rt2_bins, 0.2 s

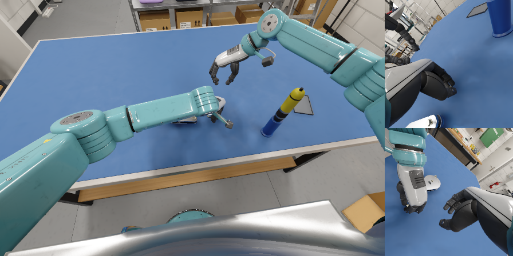R 598 -187 892, 0 0 -100, 33 94 0, 25, tips 15 27 124, 24 67 126, 6 67 125. L 504 -152 785, 0 0 -100, -82 58 0, 6, tips 15 -37 124, 21 -57 125, 4 -59 125. Base. Head -8 58. Camera 157 -10 1295, 52 -7 -85, -14 -99 0

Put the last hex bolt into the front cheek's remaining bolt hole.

0 128 128 128 128 128 128 187 128 128 128 128 128 128 128 128 128 128 129 139 128 128 128 249 128 128 128 128 128 128 128 128 128 128 128 128 128 128
